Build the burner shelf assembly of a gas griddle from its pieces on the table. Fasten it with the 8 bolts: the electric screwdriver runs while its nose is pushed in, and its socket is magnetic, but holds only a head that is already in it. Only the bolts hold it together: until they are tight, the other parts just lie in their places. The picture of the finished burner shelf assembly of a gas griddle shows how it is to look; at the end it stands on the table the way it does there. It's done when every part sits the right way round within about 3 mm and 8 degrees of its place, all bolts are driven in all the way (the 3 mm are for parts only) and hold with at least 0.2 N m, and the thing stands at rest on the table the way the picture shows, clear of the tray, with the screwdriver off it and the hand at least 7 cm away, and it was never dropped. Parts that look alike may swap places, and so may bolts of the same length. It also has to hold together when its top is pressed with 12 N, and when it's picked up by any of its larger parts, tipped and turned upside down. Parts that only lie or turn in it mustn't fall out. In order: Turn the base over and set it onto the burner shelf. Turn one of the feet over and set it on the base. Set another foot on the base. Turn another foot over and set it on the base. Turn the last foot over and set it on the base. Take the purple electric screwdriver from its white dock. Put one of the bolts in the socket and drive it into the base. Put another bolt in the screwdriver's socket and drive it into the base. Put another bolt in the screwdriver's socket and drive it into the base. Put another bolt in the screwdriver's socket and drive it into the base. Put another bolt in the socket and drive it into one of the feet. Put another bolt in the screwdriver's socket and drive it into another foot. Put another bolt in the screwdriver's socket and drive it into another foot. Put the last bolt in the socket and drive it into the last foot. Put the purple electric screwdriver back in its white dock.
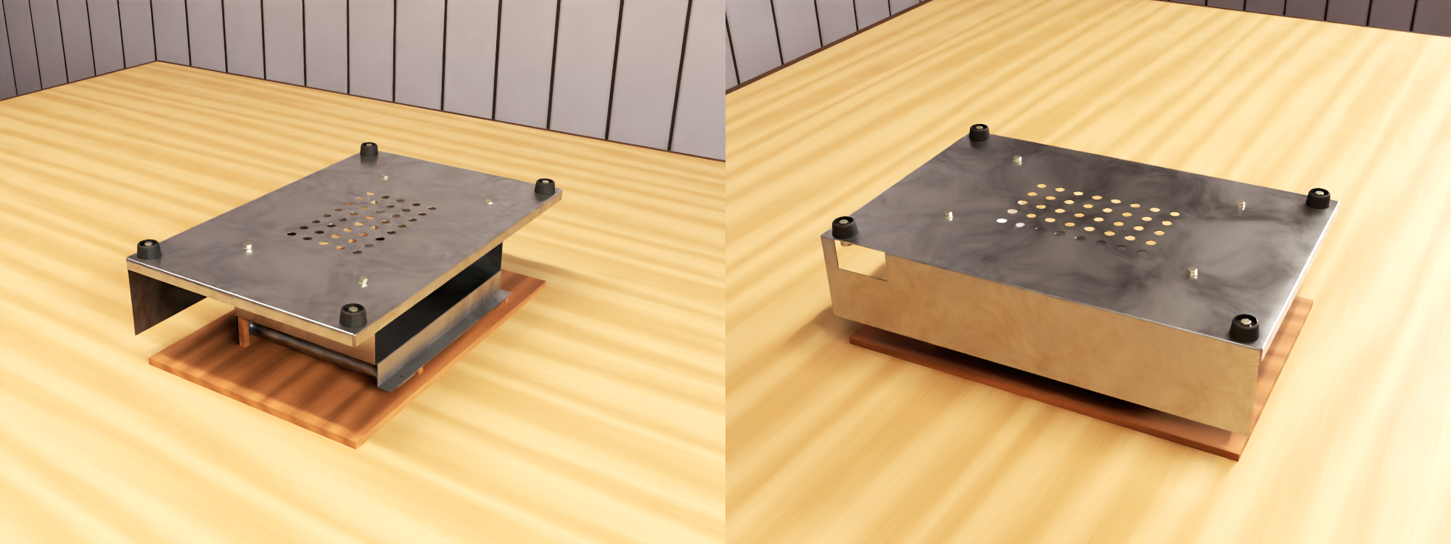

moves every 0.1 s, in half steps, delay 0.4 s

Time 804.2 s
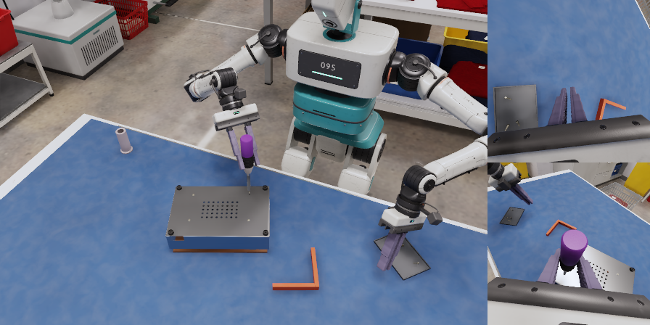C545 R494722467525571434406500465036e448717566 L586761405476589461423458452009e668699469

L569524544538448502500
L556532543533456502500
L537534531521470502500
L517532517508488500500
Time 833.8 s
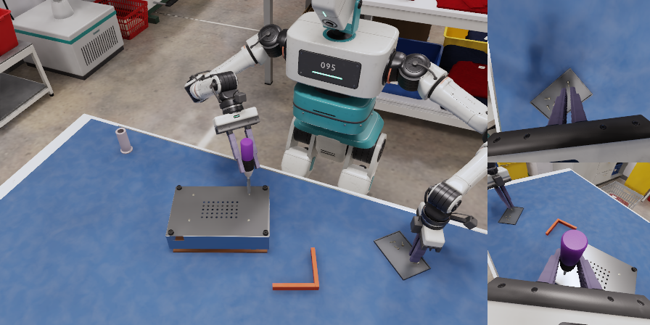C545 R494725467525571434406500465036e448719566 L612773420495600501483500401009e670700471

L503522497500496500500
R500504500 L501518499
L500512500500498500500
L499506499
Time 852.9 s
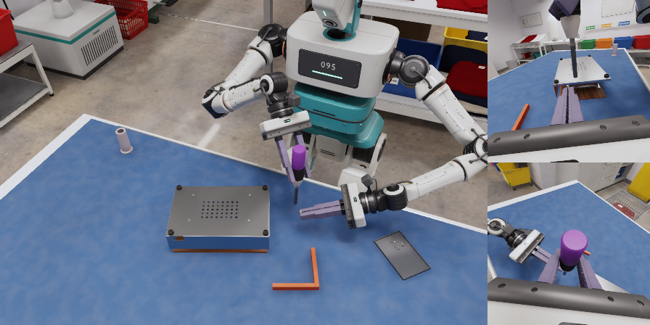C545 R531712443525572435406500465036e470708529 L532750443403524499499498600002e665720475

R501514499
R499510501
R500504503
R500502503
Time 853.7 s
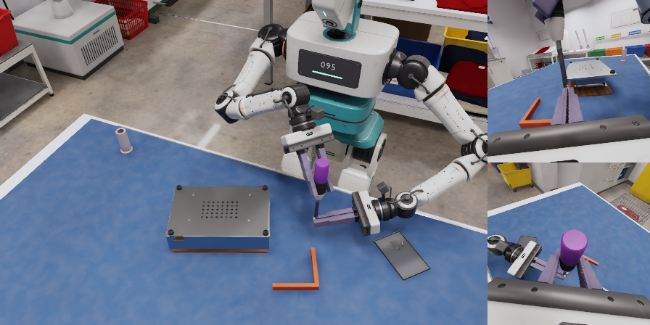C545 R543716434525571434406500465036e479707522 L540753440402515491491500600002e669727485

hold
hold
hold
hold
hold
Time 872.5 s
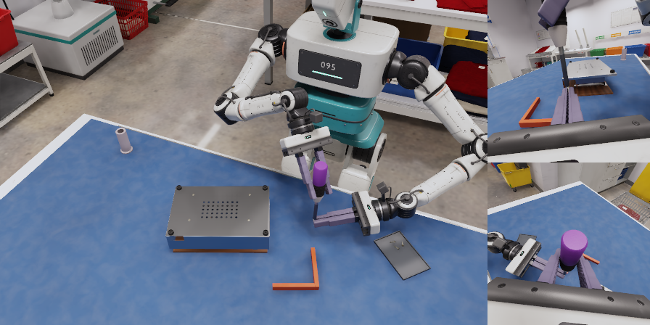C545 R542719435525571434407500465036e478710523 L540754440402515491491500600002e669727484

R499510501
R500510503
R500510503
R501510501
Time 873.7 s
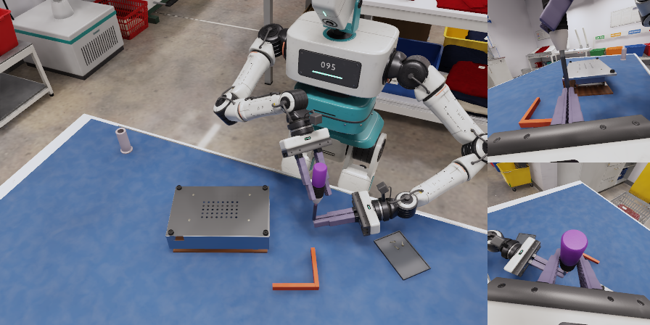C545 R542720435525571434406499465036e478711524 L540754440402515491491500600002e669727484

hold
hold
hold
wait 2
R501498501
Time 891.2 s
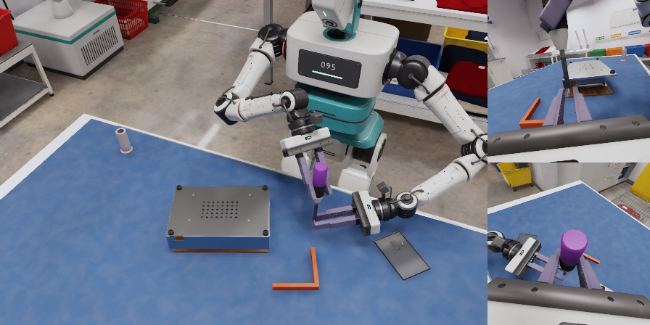C545 R543720435525571434406500465036e478710523 L540753440402515491491500600020e669727485

R416494532 L528520466552494473500
R411500535 L530522462555486468500
R414502535 L534522463555480465500
R421502533 L534522463548472463500
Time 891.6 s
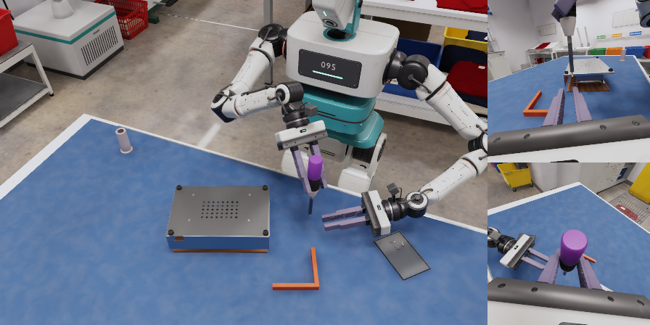C545 R537714437525571434407500465036e475708525 L548755439402519491490492599020e674722486

R423500531 L534520466543466463500
R428498526 L531516469533462468500
R433498524 L531512472524458470500
R436498524 L528508478520456475490
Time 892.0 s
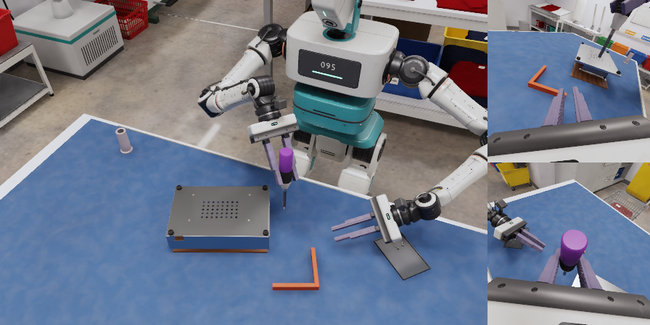C545 R518714444525571434407500465036e463711536 L555759431410543496475457587020e673707476

R435498525 L528506480516452479500
R433500526 L528506480510450482500
R428502529 L530504485510446484500
R421504531e473494555 L531502486509438489500
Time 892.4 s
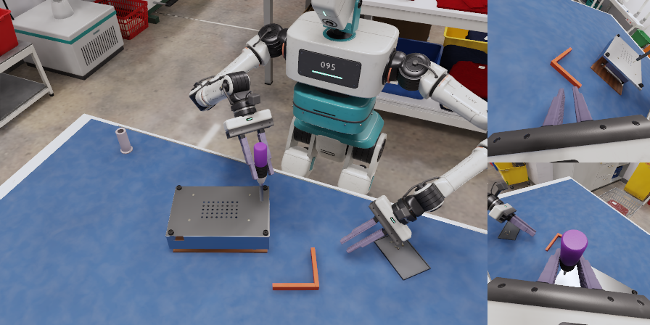C545 R502714450525571434407500464036e455712546 L562763424426566487441448562020e673698473

R416504532 L534502489507432490500
R414502535 L535500493510430493500
R414500535 L538500499511428497500
R414500535 L542500509514430500500
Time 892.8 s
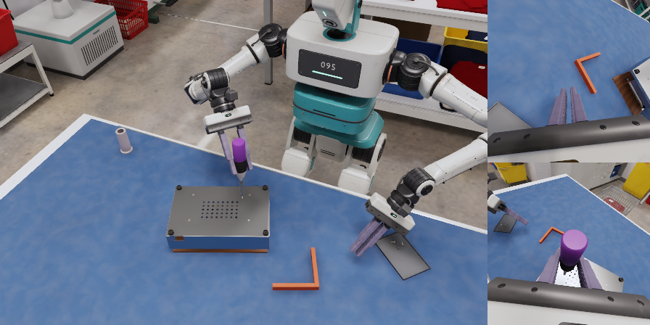C545 R487715456525571434407500464036e449712557 L569764420445578469417453530010e672695472

R416500535 L544504516521432502500
R418500536 L545506520525436503500
R418498533 L545508529531440506500
R418498533 L549508538538442504500
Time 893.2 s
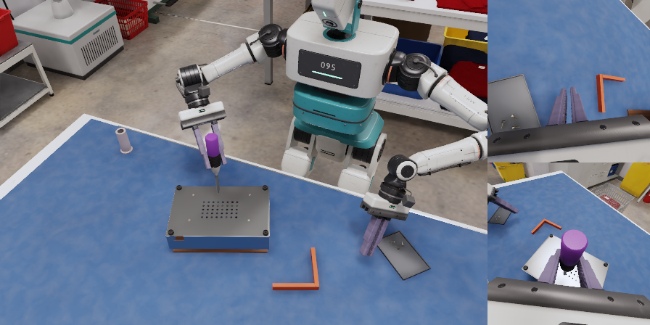C545 R468716463525571434407500464036e444711569 L577764419471583452412457480010e669698469

R429504528 L551508546544444504500
R448512521 L548506551548448506500
R469516511 L545512551545456506500
R486514506 L538520547537466506500
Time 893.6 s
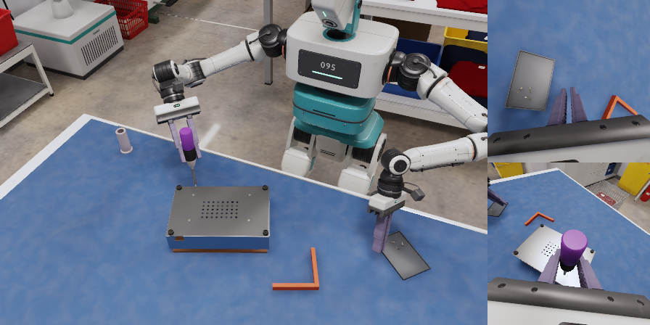C545 R449716471525571434407500464036e442709577 L586765423490591459435463434010e666699467

R496510501 L525524534524476504500
R501506501 L511524517513488501500
R503504500 L503518506
L499510501
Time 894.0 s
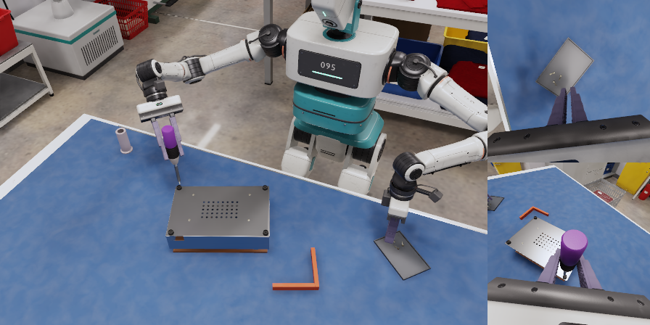C545 R437718475525571434407500464036e442709581 L597767434497599490468489406010e669697469

R500498500
hold
hold
hold
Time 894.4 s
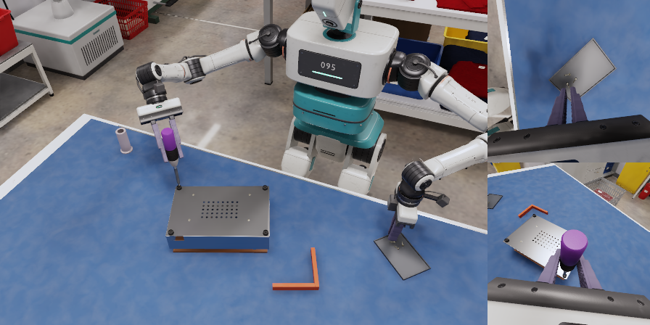C545 R437721475525571434407500464036e442709582 L600772439495600501480500402010e671698471

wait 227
R499500501
hold
R499502501
R499504501
R499508501
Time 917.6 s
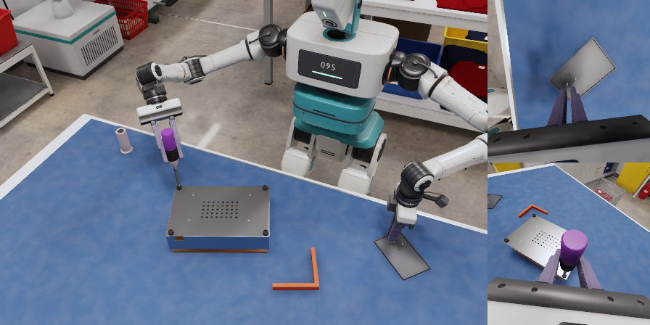C545 R437721475525571434407500464036e442709582 L600772439496600501479500402010e670698471

R501510501
R503508500
hold
hold
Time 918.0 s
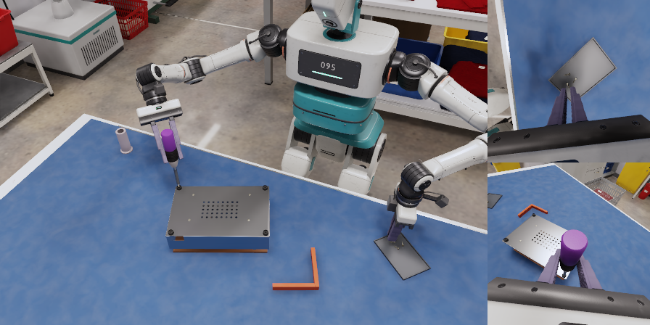C545 R436722475525571434407500464036e442710582 L600772439496600501479500402010e670698471

hold
hold
hold
hold
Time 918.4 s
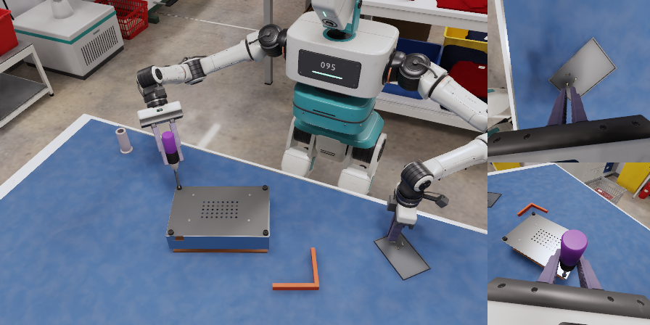C545 R437724475525571434407500465036e442711583 L600772439496600501479500402010e670698471

hold
hold
R500498500
hold
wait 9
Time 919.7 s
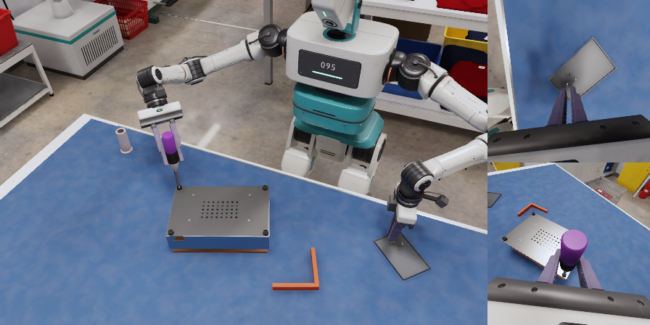C545 R437724475525571434407500464036e442711583 L600772439496600501479500402010e670698471

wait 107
R500498500 L500504500
R500502500 L500512500
R499504499 L501520501500498500500
R497502497 L500524503e500498500
R499500499 L500524503
R501500499 L500518500
R503500500 L500514500
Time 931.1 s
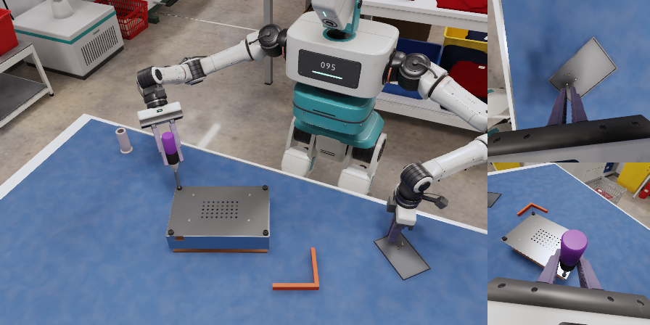C545 R437724475525571434407500464036e442711583 L600774439496600501479500402010e670699471

R503500503 L500508500
R503502503 L499508501
R501502504
R499502501 L499504501501500501500
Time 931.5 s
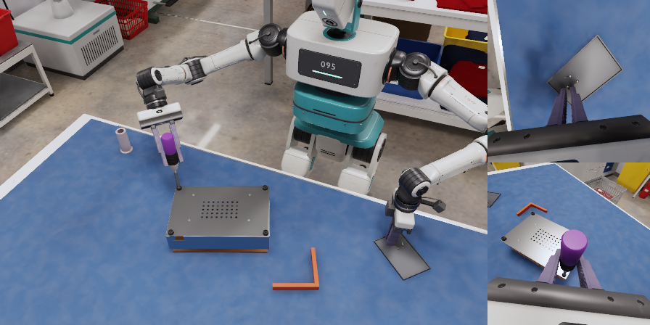C545 R436724475525571434406500465036e442710582 L600778439495600501480500402010e670699471

R497502500
R496504499
R497504497
R500504497
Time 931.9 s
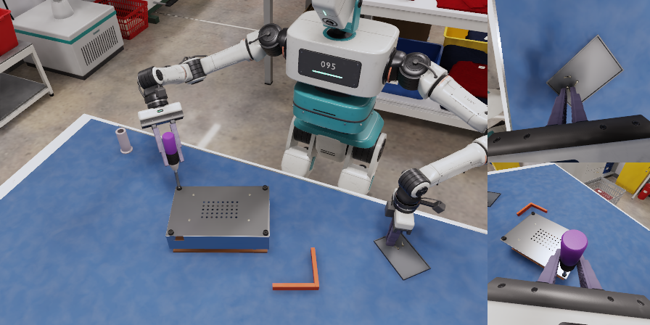C545 R437724475525571434406499465036e442711583 L600779439496600501480500402010e670699471

hold
R501504499
R503504500
hold
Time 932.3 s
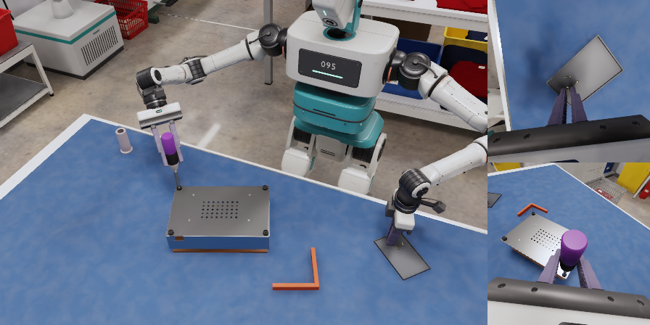C545 R436724475525571434407500464036e442711583 L600779439495600501480500402010e670699471

R500504500
R499504501
R499502501
R497502500
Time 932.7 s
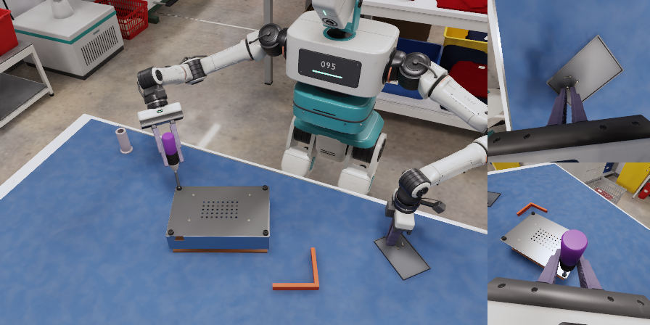C545 R437724475525571434406499465036e442711583 L600779439495600501480500402010e670699471

hold
R499504499
R500504497
hold
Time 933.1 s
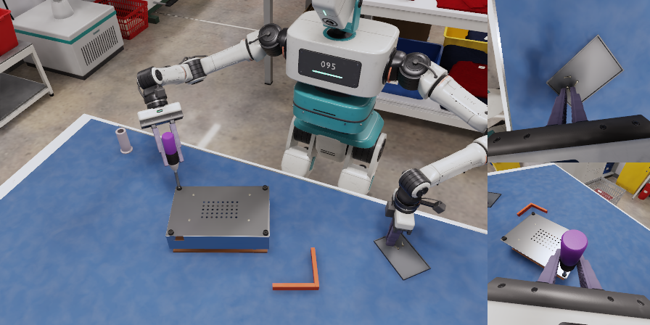C545 R437724475525571434407500464036e442711583 L600779439495600501480500402010e670699471

hold
R500504500
hold
hold
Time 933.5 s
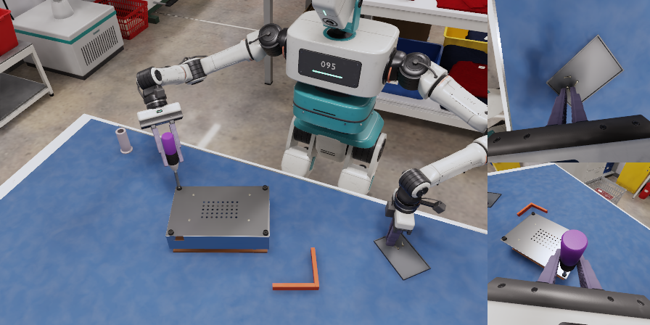C545 R436724475525571434407500464036e442711583 L600779439495600501480500402010e670699471

hold
hold
hold
hold
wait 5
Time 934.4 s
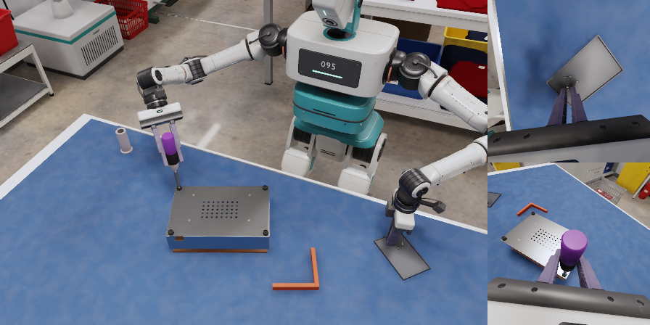C545 R436724475525571434407500464036e442711583 L600779439495600501480500402010e670699471

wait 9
L499504501500500500490
hold
R500506500
hold
hold
hold
hold
R501506499
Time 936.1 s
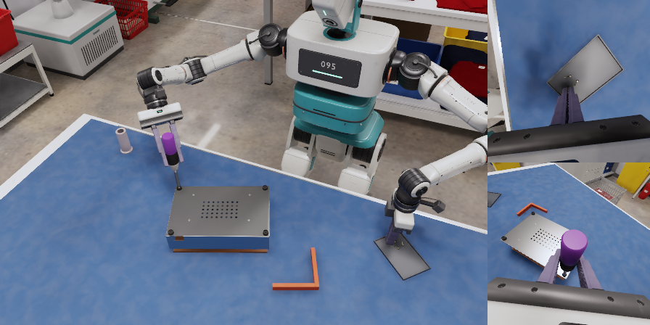C545 R436725475525571434407500465036e442711583 L600779439495600500480500402002e670699471

hold
R500508497
hold
R500508497
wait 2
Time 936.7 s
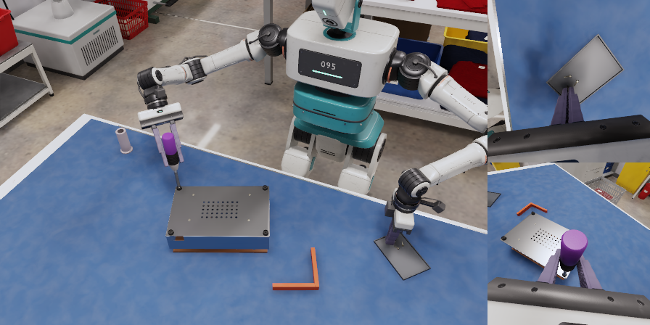C545 R437725475525571434406500465036e442711583 L600779439495600501480500402002e670699471

hold
hold
hold
hold
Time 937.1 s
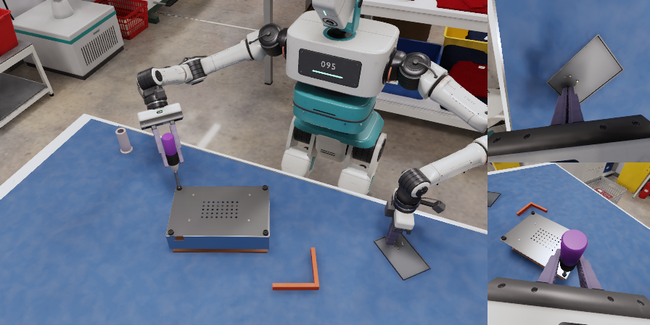C545 R437725475525571434406500465036e442711583 L600779439495600501480500402002e670699471

hold
hold
hold
hold
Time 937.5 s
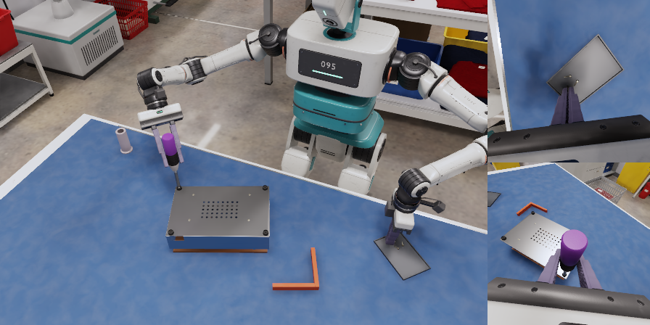C545 R437725475525571434407500465036e442711583 L600779439495600501480500402002e670699471

hold
hold
hold
hold
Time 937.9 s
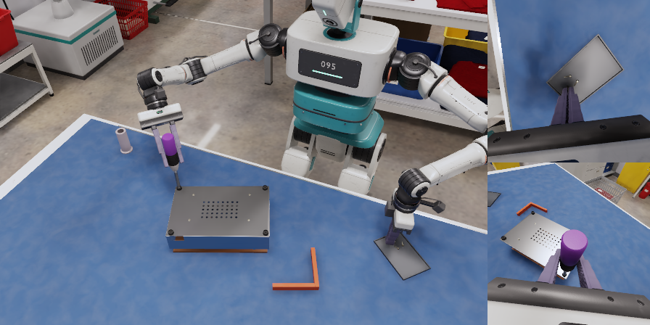C545 R437725475525571434407500465036e442711583 L600779439495600501480500402002e670699471

hold
hold
hold
hold
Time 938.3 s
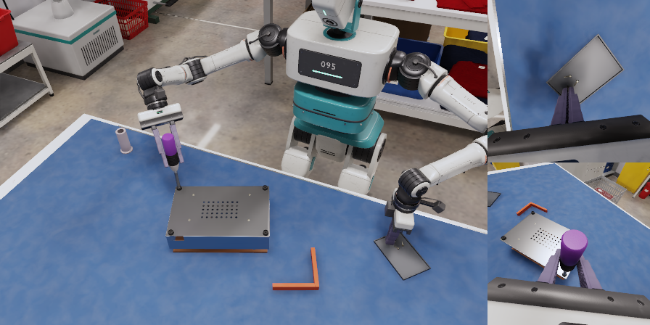C545 R437725475525571434407500465036e442711583 L600779439495600501480500402002e670699471

hold
hold
hold
hold
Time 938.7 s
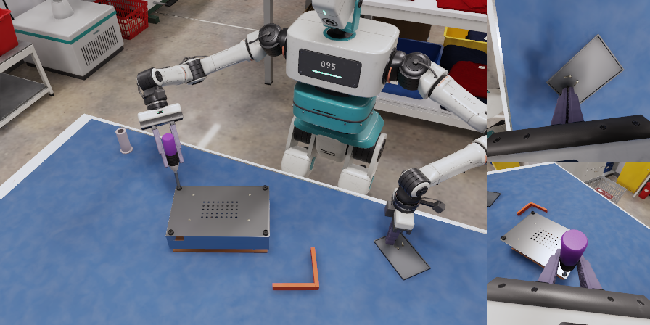C545 R437725475525571434407500465036e442711583 L600779439495600501480500402002e670699471

hold
hold
hold
hold
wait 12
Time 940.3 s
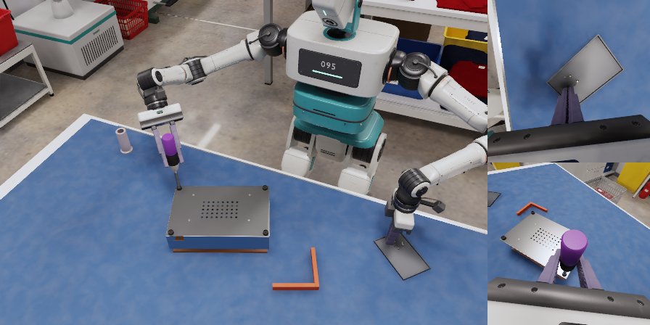C545 R437725475525571434406500465036e442711583 L600779439495600501480500402002e670699471

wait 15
R500506500 L500502500
L501490499
R500508497 L499476499500502500500
L483458500496510501500
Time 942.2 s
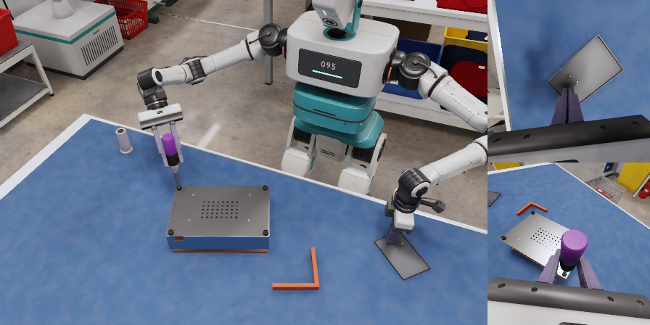C545 R437725475525571434406500465036e442711583 L600779439495600501480500402002e670699471

L465450501490522501500
L438452502483538503500
R501508499 L417460504476554504500
L402464507472562505500
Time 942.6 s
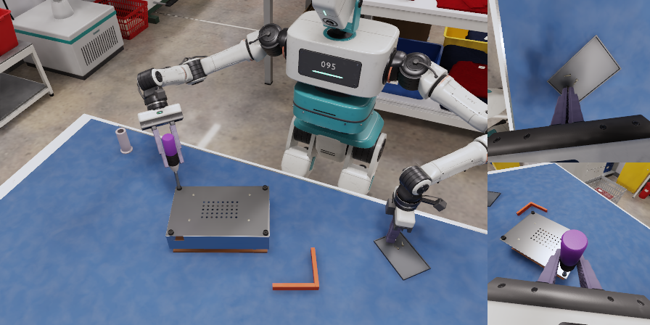C545 R437726475525571434407500464036e442711583 L599776439495600501479499402002e670699471

L394464509472564505500
R500508500 L392464511472566505500
L392466508470566507500e448498473
L390470511470566507500
